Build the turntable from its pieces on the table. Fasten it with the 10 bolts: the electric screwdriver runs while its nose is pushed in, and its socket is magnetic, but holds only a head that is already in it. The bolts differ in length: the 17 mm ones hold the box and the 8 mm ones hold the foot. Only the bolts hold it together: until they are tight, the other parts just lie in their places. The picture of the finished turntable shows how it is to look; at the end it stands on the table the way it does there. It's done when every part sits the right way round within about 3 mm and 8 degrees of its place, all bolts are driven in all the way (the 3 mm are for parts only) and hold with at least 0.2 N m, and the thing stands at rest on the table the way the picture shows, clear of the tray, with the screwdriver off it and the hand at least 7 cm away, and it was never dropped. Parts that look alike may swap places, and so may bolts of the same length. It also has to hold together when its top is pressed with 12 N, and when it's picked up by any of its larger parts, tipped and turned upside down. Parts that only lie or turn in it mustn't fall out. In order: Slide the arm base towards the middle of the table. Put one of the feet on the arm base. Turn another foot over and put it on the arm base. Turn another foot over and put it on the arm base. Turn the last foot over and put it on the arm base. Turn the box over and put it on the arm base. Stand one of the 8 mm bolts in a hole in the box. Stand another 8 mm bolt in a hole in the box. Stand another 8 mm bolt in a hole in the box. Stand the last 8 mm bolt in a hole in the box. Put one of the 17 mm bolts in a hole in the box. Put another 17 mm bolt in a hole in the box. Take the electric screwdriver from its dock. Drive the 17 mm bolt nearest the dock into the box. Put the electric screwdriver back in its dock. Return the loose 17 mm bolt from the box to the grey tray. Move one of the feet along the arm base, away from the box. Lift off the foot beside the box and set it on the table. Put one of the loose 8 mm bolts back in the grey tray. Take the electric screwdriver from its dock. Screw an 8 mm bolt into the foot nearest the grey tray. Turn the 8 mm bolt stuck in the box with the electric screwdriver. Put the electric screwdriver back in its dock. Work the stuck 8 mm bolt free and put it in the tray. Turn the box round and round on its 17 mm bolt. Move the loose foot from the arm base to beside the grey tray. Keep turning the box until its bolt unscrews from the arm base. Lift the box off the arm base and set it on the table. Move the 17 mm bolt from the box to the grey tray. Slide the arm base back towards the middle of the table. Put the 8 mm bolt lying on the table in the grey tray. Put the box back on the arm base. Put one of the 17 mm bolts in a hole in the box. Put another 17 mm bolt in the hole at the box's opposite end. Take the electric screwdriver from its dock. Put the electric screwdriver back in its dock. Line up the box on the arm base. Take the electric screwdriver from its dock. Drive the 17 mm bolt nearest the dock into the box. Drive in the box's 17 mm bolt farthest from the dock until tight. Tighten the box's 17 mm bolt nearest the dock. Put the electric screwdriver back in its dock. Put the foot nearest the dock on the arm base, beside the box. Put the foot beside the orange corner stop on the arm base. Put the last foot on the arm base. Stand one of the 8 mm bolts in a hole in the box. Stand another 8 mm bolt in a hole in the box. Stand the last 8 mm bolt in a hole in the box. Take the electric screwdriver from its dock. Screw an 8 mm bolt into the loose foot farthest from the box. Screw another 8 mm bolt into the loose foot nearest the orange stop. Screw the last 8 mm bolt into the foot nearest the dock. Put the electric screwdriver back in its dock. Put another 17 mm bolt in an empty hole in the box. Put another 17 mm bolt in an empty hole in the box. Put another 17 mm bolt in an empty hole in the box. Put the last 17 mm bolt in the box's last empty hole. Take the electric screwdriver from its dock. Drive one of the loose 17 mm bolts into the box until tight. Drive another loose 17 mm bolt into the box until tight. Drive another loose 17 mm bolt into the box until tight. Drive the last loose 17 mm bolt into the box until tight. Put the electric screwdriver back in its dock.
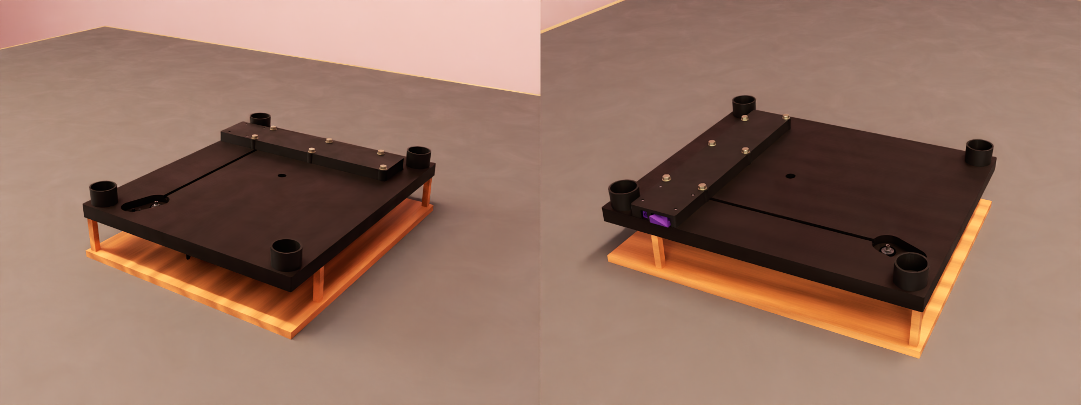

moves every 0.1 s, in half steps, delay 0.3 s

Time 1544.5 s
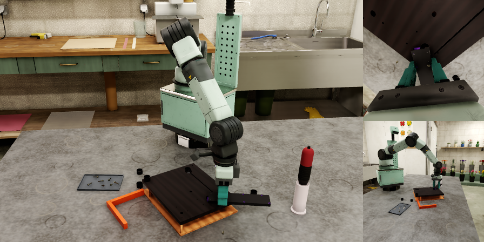C524 R537666473500600501494499600041e503553523

R506500503500450500500
R506500503500450500500
R503500505500452500500
R505500504500450500500e482510501
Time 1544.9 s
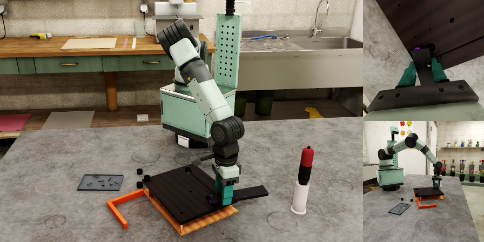C524 R538666473500600501463499593041e501554522

R505500504500450500500
R503500505500450500500
R503500505500452500500
R503500505500450500500
